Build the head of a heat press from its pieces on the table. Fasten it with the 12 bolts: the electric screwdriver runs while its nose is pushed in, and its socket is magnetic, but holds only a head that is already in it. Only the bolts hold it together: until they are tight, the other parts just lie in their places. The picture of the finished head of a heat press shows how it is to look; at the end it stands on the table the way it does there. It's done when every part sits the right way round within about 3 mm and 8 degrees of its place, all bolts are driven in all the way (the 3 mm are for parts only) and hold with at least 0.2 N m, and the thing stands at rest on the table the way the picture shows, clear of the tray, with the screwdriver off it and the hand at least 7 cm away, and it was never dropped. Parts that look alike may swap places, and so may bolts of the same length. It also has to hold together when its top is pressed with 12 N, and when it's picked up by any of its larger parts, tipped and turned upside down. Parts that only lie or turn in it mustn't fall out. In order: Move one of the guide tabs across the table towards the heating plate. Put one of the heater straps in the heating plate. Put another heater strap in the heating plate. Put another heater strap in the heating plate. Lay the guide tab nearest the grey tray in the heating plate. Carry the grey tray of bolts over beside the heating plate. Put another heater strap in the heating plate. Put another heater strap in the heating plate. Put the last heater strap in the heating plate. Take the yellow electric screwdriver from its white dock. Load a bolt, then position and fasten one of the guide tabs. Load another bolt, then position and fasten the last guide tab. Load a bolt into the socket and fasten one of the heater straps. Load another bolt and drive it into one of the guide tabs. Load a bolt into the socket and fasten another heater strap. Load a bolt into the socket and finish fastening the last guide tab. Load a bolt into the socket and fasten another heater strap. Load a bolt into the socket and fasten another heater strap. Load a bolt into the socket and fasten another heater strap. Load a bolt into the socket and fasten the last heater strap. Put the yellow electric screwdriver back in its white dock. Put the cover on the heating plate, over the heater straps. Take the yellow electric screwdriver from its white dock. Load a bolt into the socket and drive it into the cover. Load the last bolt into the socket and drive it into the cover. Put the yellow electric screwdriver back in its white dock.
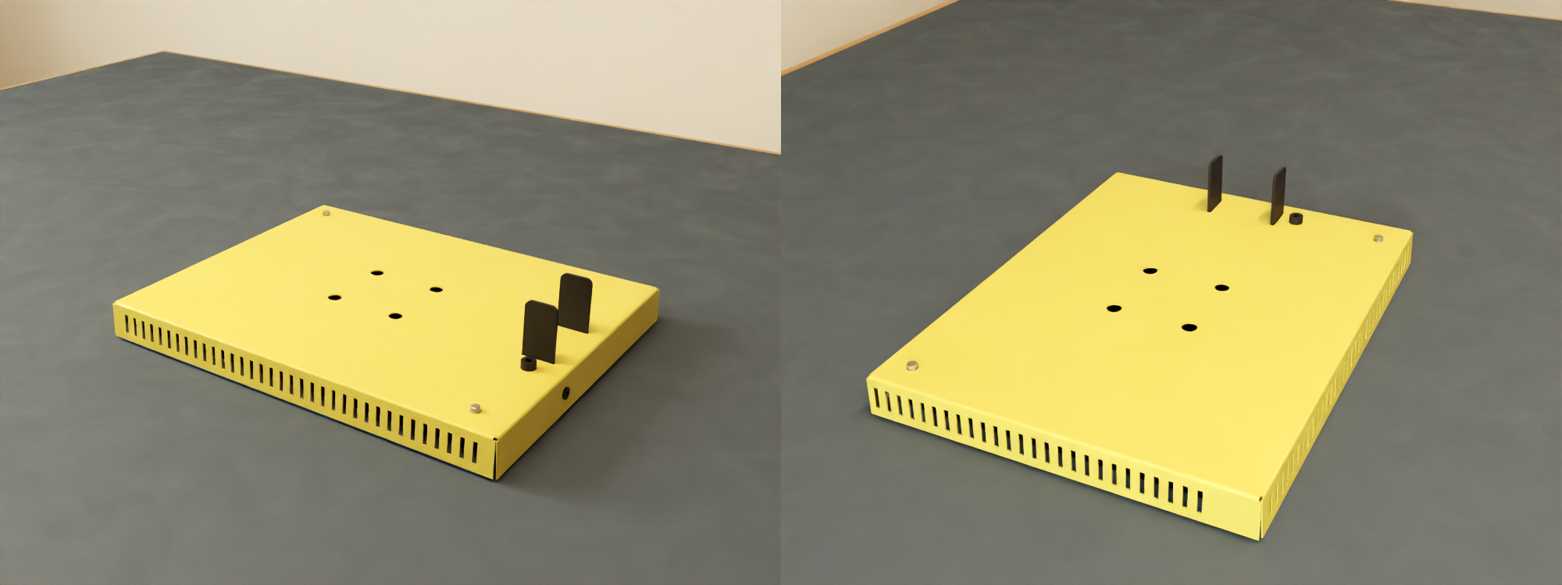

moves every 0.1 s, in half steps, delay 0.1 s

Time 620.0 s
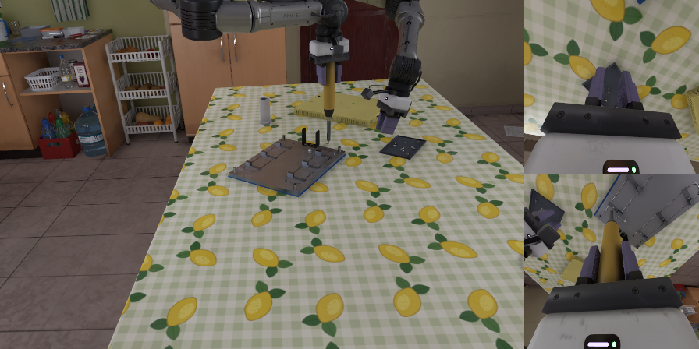C527 R544581542500600500404500473031e466529522 L590621551482598494482503598024e615536624

R491532504 L566524549513504440500
R498514499 L552526538511502451500
L537528527509502466500
L523528516506502478500
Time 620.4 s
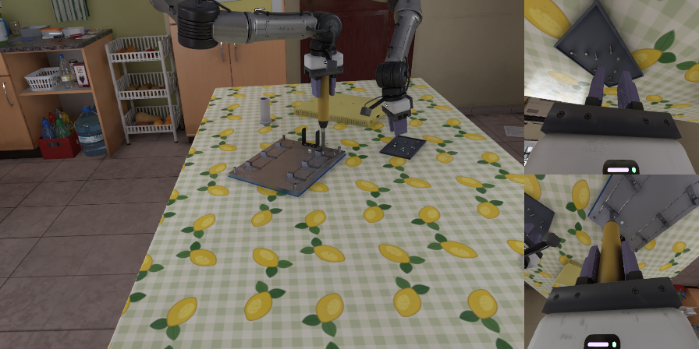C527 R542589544500600501404500473031e464533521 L604626562525597502486501599024e615532622

L512522507
L503514502
hold
hold
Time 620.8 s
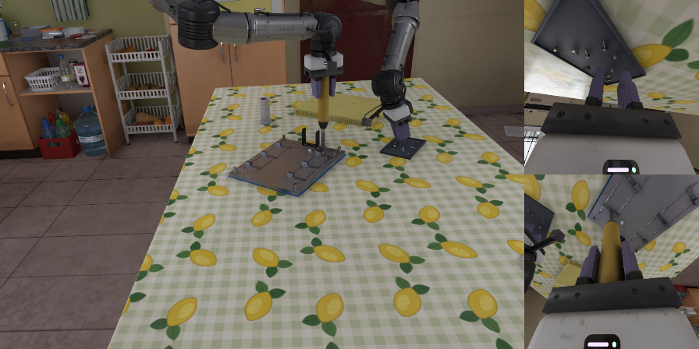C527 R542589544500600501404500473031e464533521 L607631564534594505486500599024e614535621

R500498500 L500500500
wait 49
L500500500500500500485
R500500500 L500502500
R502502501 L501506498
R502504501 L501510498500502500500
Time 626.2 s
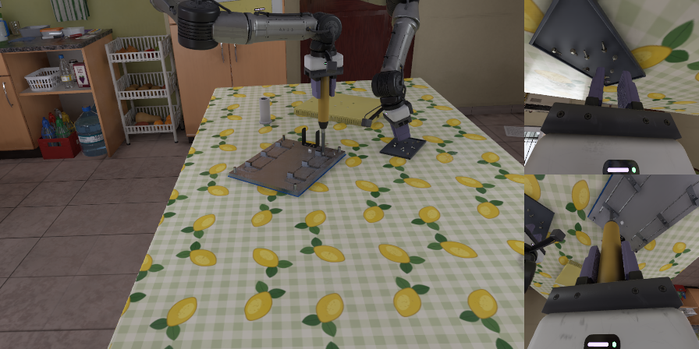C527 R542589544500600501404500473031e464533521 L607632564534594505486500599022e614535621

R500504500 L500510500500504500500
R500504500 L500510500
R499504502 L500510500
R499506502 L501510498
